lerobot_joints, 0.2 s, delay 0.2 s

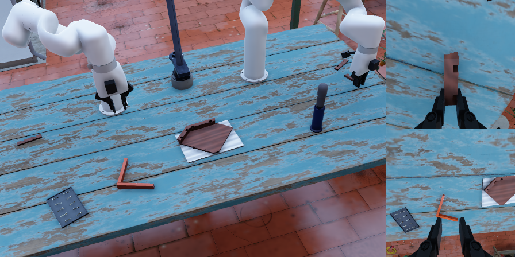R joints 73 -56 -51 136 -38 84 -137, 390 -304 262, 2 7 -100, 3 100 7, 31. L joints 96 -15 -148 131 -14 37 -23, 335 690 63, -2 0 -100, -32 95 1, 18. Camera 1536 -288 1113, -73 15 -67, 27 96 -7
{"right_j1.pos": 73.2, "right_j2.pos": -56.1, "right_j3.pos": -50.9, "right_j4.pos": 136.4, "right_j5.pos": -38.0, "right_j6.pos": 84.2, "right_j7.pos": -137.4, "right_grip.pos": 34, "left_j1.pos": 95.7, "left_j2.pos": -15.0, "left_j3.pos": -148.2, "left_j4.pos": 131.0, "left_j5.pos": -14.2, "left_j6.pos": 37.4, "left_j7.pos": -23.5, "left_grip.pos": 21}

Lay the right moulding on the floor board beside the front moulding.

{"right_j1.pos": 74.1, "right_j2.pos": -57.0, "right_j3.pos": -50.4, "right_j4.pos": 138.3, "right_j5.pos": -35.0, "right_j6.pos": 78.7, "right_j7.pos": -132.4, "right_grip.pos": 34, "left_j1.pos": 95.4, "left_j2.pos": -0.4, "left_j3.pos": -143.0, "left_j4.pos": 140.8, "left_j5.pos": -7.3, "left_j6.pos": 44.4, "left_j7.pos": -10.1, "left_grip.pos": 0}
